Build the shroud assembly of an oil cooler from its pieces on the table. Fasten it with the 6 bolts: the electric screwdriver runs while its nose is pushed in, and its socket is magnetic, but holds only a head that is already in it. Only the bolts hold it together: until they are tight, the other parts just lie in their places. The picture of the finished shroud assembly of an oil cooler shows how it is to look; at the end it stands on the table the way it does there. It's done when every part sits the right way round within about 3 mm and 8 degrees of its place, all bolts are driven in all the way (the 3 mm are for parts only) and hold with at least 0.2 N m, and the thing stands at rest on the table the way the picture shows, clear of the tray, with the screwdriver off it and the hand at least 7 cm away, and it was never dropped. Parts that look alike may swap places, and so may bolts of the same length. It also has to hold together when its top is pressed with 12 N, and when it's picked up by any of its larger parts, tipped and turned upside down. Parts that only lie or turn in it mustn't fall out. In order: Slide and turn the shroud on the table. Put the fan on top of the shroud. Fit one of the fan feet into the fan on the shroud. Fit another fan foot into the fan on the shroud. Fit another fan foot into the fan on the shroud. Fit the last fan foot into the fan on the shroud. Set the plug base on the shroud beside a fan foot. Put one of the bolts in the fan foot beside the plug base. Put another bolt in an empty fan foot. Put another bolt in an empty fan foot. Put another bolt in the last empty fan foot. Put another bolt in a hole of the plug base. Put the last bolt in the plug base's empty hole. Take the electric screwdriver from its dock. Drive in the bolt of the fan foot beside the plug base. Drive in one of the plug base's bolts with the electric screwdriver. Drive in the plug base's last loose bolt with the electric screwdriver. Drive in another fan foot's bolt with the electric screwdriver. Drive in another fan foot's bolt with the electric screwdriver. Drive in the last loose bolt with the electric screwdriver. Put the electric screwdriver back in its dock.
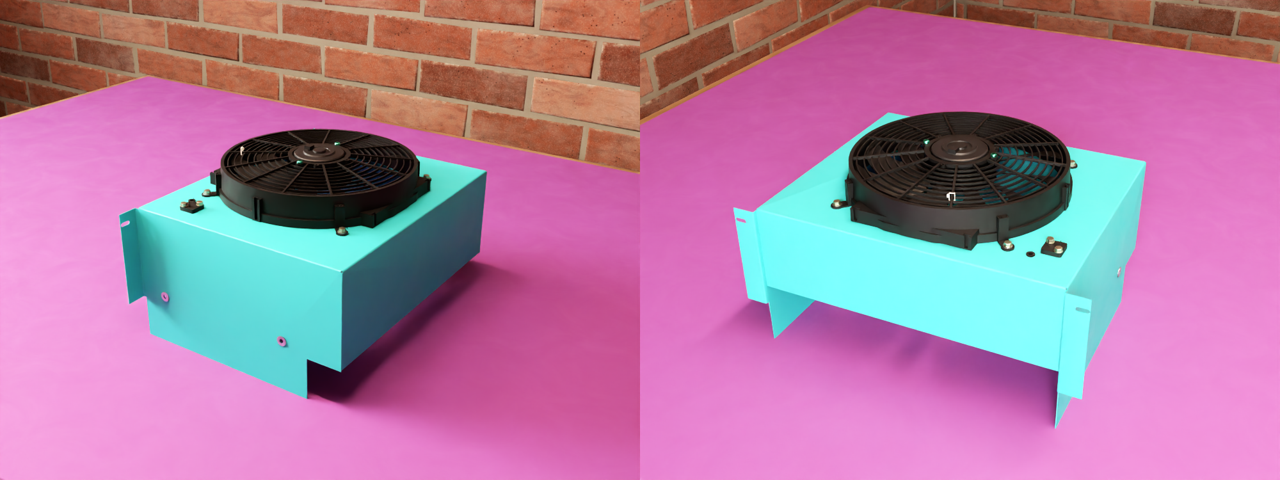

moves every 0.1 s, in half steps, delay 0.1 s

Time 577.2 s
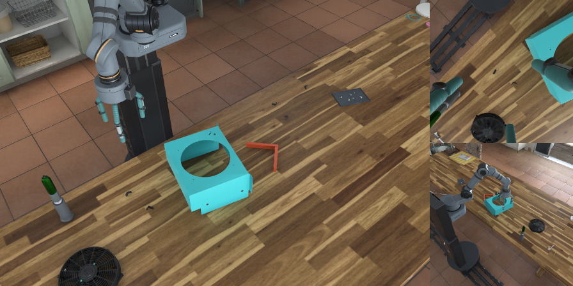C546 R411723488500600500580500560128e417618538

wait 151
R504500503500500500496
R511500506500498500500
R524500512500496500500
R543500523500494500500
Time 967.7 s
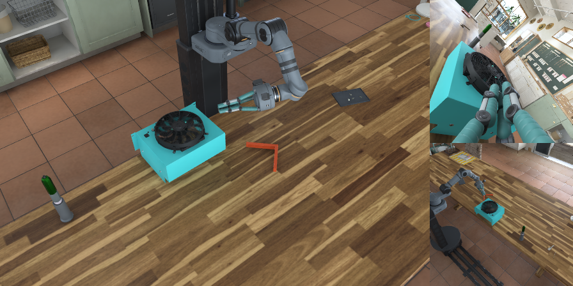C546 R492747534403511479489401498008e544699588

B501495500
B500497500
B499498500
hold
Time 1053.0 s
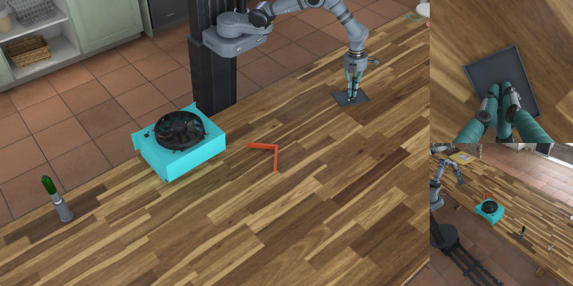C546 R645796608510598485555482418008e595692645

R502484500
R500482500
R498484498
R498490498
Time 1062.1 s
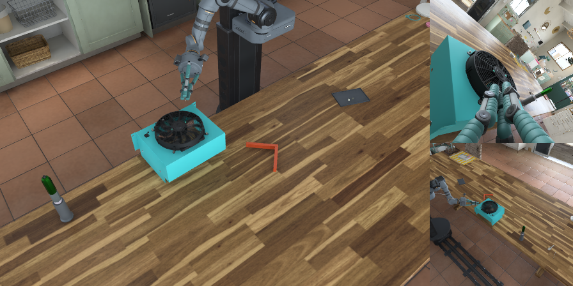C546 R454749555488518402501402482008e493688647

R490510486
R501510492498502500500
hold
R502502498
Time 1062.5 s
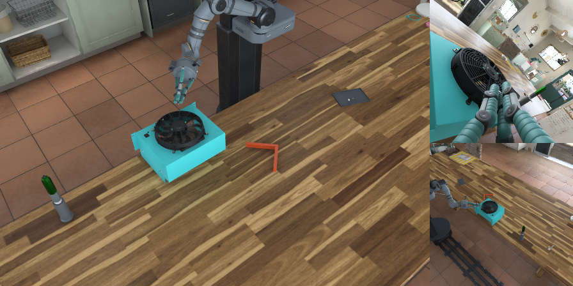C546 R449750552486511402499401489008e489695644

hold
hold
hold
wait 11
R502504500
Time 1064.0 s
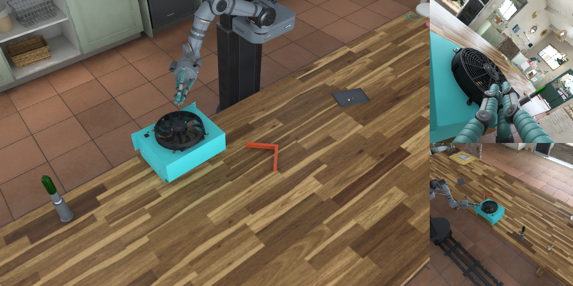C546 R450750552486511402499401489008e489695644

R504508499
R506510499
R506508501
R506510501
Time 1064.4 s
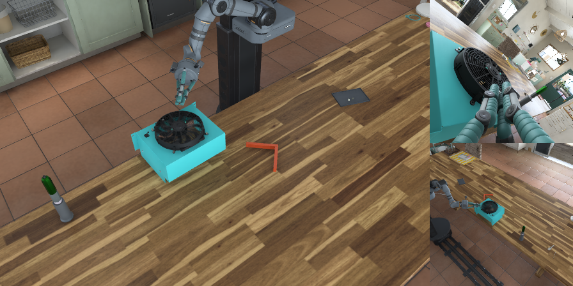C546 R451752552486511402499401489008e489696643

R504510501
R504510499
R504510499
R506510499
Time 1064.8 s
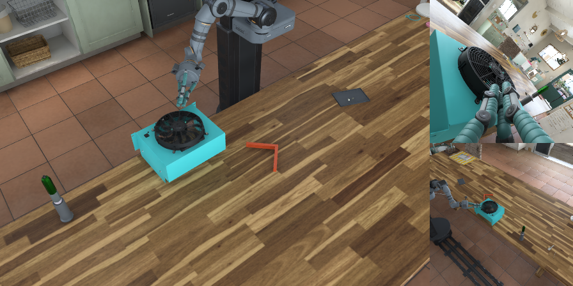C546 R452754552486511402499401489008e489697643

R506510501
R504510501
R504510499
R504512499
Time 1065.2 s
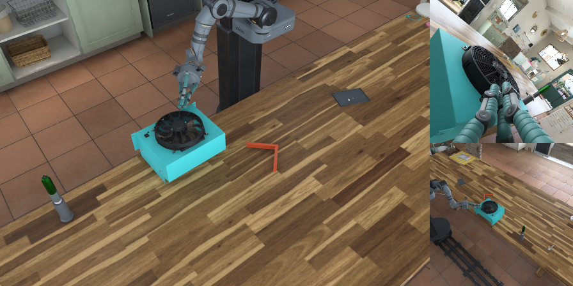C546 R453756552486511402499401489008e489698642

R502512498
R502510500
R502510500
R502512500
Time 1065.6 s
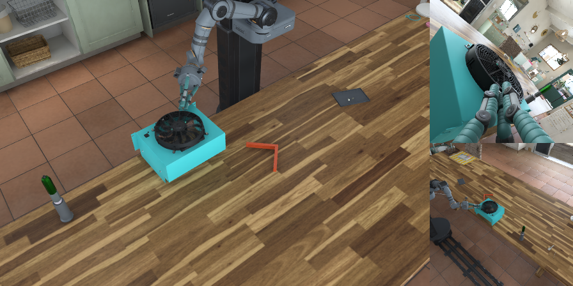C546 R454759552486511402499401489008e489700642

R502512498
R502510498
R502506500
hold
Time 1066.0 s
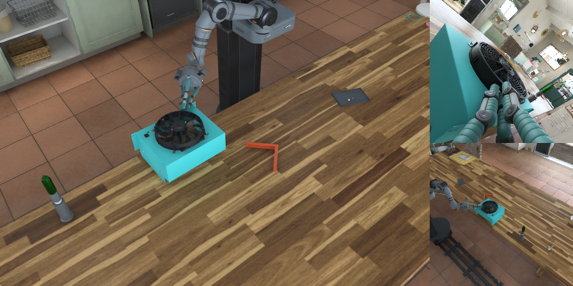C546 R454761552486511402499401489008e489702641

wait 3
R500502500
R502502500
R502502500
R502502500
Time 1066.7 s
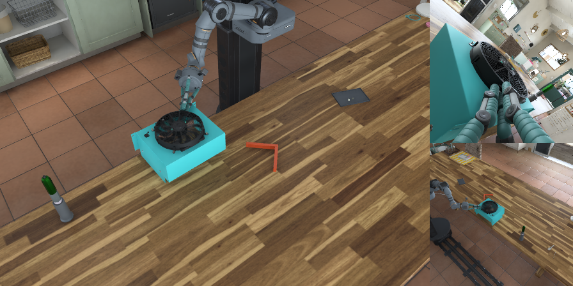C546 R454761552486511402499401489008e489702641

hold
hold
R500504500
hold
R500502500
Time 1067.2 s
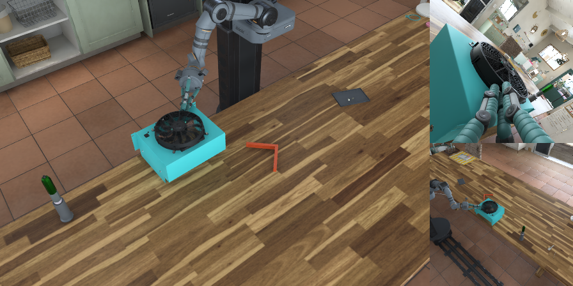C546 R454762552486511402499401489008e489702641

hold
hold
hold
hold
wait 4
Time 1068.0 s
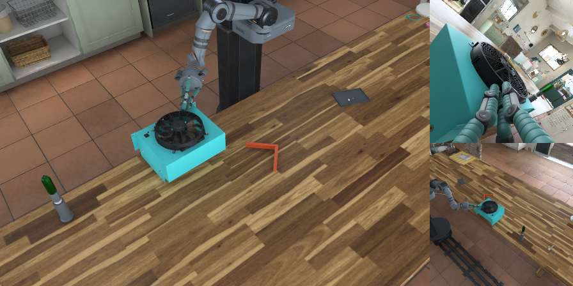C546 R454762552486511402499401489008e489702641

hold
R502502498
hold
R504502501
hold
R502502502
R498500502
